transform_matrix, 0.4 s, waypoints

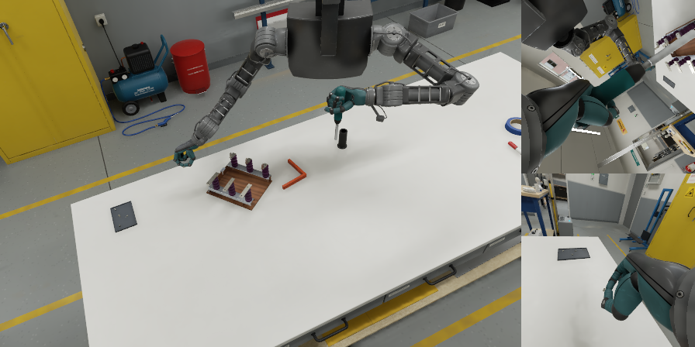R 370 -623 124, 38 -11 -92, -12 -99 6, 0, tips 18 39 106, 19 52 108, 7 44 67, -10 42 59. L 449 -7 509, 63 -78 -2, 78 63 2, 0, tips 36 -63 103, 20 -36 71, 6 -34 70, -9 -32 64. Base. Camera 1565 -41 1340, -69 -14 -71, -11 99 -8
right matrix: 0.917 -0.125 0.379 0.370 -0.090 -0.990 -0.108 -0.623 0.389 0.064 -0.919 0.124; gripper: 0.000; thumb: 0.018 0.039 0.106; index: 0.019 0.052 0.108; middle: 0.007 0.044 0.067; ring: -0.010 0.042 0.059
left matrix: 0.001 0.776 0.631 0.449 0.029 0.631 -0.776 -0.007 -1.000 0.019 -0.022 0.509; gripper: 0.000; thumb: 0.036 -0.063 0.103; index: 0.020 -0.036 0.071; middle: 0.006 -0.034 0.070; ring: -0.009 -0.032 0.064
base: 0.000 0.000 0.000

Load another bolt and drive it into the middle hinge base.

right matrix: 0.921 -0.044 0.386 0.415 -0.015 -0.997 -0.078 -0.594 0.389 0.066 -0.919 0.125; thumb: 0.018 0.041 0.104; index: 0.019 0.050 0.106; middle: 0.007 0.044 0.066
left matrix: -0.003 0.776 0.631 0.449 0.034 0.630 -0.776 -0.007 -0.999 0.019 -0.029 0.509; thumb: 0.035 -0.065 0.102; index: 0.021 -0.045 0.057; middle: 0.006 -0.045 0.057; ring: -0.009 -0.042 0.055
base: 0.003 0.002 -0.074
